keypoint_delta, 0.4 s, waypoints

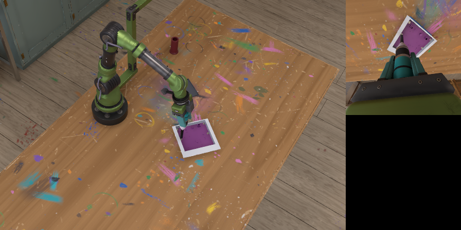R 142 1471 1039, 20 97 -11, 47 0 88, 39. Camera 1657, 5 81 59, 100 -6 0

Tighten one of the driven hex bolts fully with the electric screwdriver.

R500514500505501509496501492
